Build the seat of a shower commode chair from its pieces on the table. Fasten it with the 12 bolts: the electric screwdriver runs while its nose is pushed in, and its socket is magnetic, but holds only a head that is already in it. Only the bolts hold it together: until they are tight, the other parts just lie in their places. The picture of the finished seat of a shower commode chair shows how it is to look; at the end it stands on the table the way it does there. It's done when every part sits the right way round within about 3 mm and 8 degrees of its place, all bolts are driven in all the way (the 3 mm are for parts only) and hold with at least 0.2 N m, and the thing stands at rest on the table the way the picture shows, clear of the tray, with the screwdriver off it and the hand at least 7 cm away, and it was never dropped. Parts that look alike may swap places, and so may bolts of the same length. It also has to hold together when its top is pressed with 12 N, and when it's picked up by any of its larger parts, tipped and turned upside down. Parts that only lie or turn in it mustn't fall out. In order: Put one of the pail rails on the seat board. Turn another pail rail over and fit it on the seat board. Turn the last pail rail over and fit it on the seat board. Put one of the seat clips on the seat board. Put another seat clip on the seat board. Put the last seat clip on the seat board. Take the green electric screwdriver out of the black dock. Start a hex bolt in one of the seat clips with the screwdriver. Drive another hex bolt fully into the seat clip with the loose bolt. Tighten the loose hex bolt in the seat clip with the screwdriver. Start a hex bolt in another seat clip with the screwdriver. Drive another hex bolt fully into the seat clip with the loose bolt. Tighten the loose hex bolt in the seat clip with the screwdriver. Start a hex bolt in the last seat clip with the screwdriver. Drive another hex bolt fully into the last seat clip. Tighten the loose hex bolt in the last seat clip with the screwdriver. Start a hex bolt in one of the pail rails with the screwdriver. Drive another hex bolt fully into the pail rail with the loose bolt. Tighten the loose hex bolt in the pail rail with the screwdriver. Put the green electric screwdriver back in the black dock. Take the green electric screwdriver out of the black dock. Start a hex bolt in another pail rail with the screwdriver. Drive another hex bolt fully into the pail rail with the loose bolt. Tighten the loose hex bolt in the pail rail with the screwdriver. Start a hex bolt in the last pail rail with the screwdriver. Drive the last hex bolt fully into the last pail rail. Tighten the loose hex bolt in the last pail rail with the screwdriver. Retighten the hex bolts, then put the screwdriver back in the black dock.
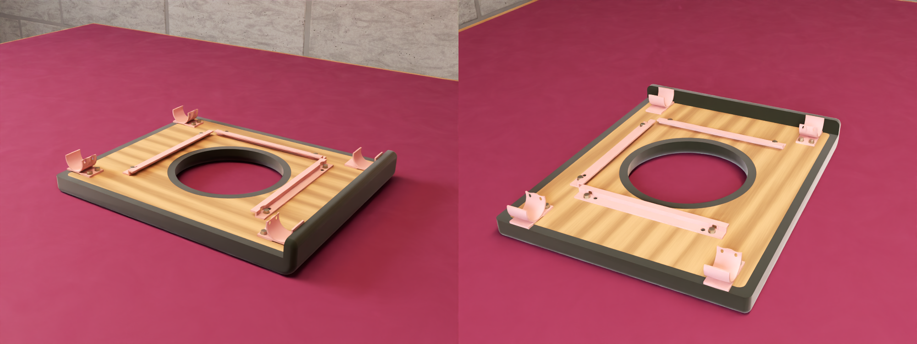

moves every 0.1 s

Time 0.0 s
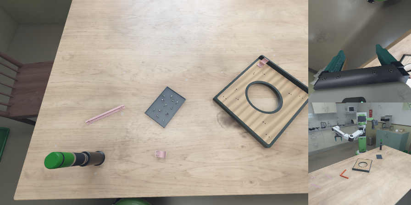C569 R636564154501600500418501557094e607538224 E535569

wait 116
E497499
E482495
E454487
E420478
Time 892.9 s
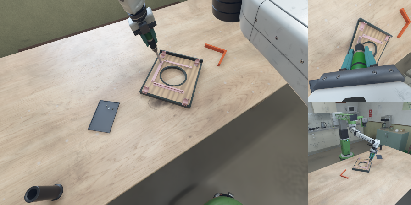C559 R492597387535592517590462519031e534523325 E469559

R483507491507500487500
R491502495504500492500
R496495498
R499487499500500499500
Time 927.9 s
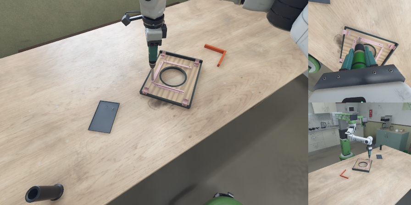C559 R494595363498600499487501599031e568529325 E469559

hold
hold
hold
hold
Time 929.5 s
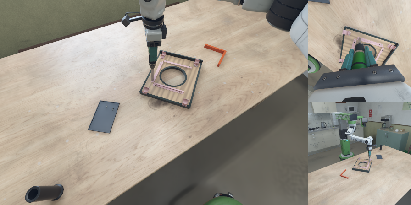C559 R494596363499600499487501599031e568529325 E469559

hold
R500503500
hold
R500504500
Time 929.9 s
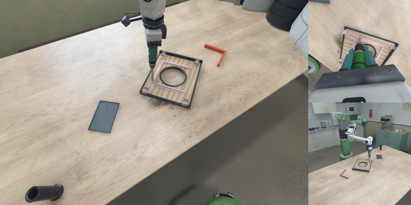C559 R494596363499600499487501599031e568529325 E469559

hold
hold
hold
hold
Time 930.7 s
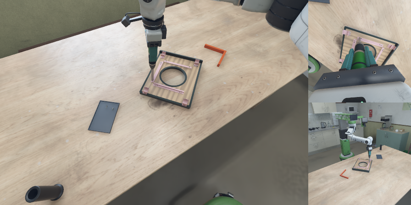C559 R494596363499600499487501599031e568529325 E469559

hold
hold
hold
hold
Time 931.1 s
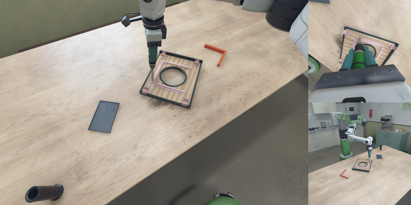C559 R494596363499600499487501599031e568529325 E469559

hold
hold
hold
hold
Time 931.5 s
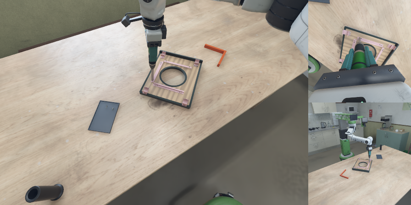C559 R494596363499600499487501599031e568529325 E469559

hold
hold
hold
hold
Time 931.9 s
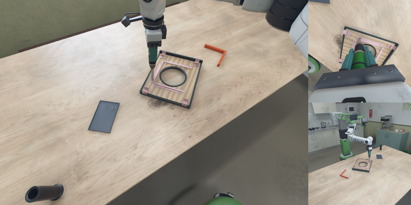C559 R494596363499600499487501599031e568529325 E469559

hold
hold
hold
hold
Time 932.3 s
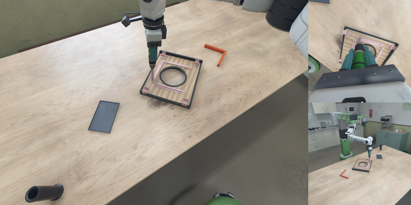C559 R494596363499600499487501599031e568529325 E469559

R500501500
R499499499
R496498497502500497500
R491499495503500493500
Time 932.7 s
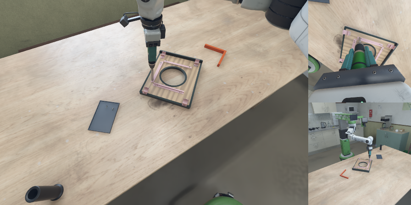C559 R493595362502600501487499599031e567528325 E469559

R484500493506500487500
R479501491508500483500
R476505488509500481500
R475507487509500480500
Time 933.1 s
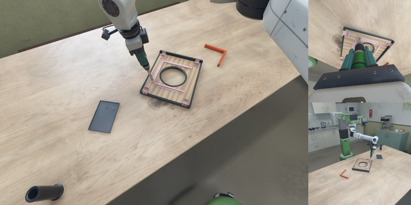C559 R484597358527596512486491599031e549523327 E469559

R478508489508500482500
R484507491507500486500
R491503495504500492500
R495498498502500496500
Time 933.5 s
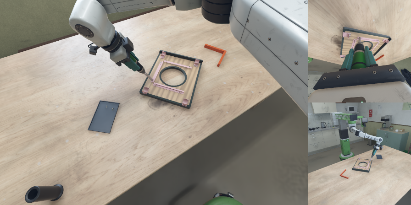C559 R478599355544588520484485598031e529523324 E469559

R499490501
R502484503500500500500
R508483512498500504500
R515486521496500507500
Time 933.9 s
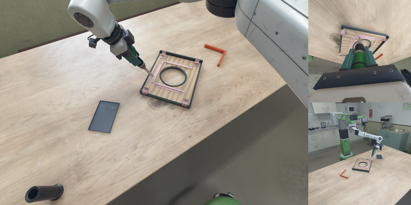C559 R480594358541589519484487598031e531520324 E469559

R525487533494500512500
R531487542493500515500
R537489548493500517500
R537491548492500518500
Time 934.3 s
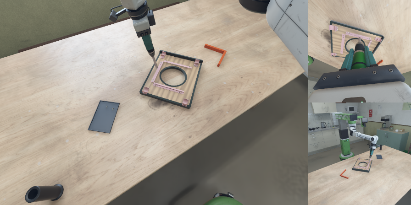C559 R493589376520598509486494599031e548520327 E469559

R535492546493500517500
R531493542494500514500
R522495531496500510500
R514497519498500507500
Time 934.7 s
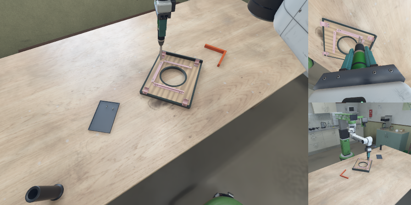C559 R505587392501600500487500599031e556524327 E469559

R506498508499500503500
hold
R499499500
hold
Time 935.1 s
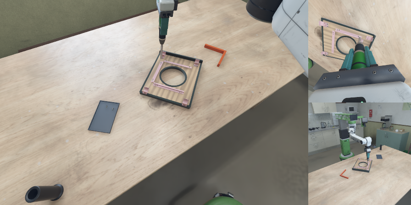C559 R505587393499600500487500599031e556525327 E469559

hold
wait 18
R500500500
R500501500
R500503500
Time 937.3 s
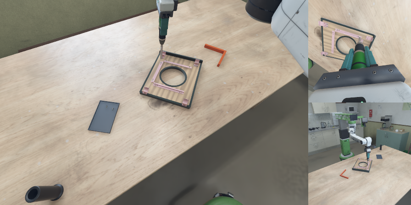C559 R505588393499600500487500599031e555525327 E469559

R500503500
R500504500
R500504500
R500505500
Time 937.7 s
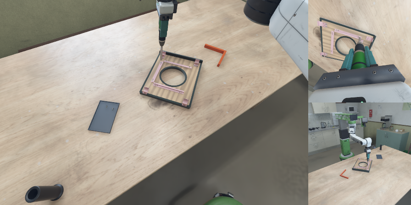C559 R505590393499600500487500599031e555527327 E469559

R500504500
R500504500
R500504499
R500503499
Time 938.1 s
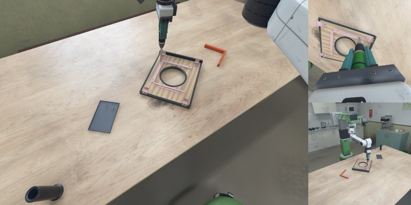C559 R505592393499600500487500599031e555528327 E469559

R501503500
R501502500
R501502499
R501503499
